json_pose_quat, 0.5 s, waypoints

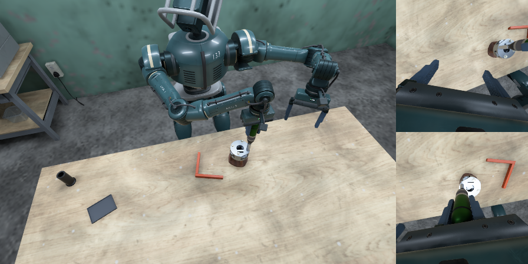R 431 133 243, 1 0 -100, 0 -100 0, 34. L 444 327 268, 22 -15 -96, -57 -82 0, 104. Base. Camera 872 -152 907, -59 8 -80, 21 98 -5
{"right": {"position": [0.431, 0.133, 0.243], "rotation": [0.000, -1.000, 0.001, -0.003], "gripper": 0.034}, "left": {"position": [0.444, 0.327, 0.268], "rotation": [0.038, 0.945, -0.298, 0.128], "gripper": 0.104}, "base": [0.000, 0.000, 0.000]}

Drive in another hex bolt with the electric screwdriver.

{"right": {"position": [0.432, 0.130, 0.260], "rotation": [0.000, -1.000, 0.002, -0.001], "gripper": 0.000}, "left": {"position": [0.445, 0.328, 0.267], "rotation": [0.038, 0.945, -0.298, 0.127]}}
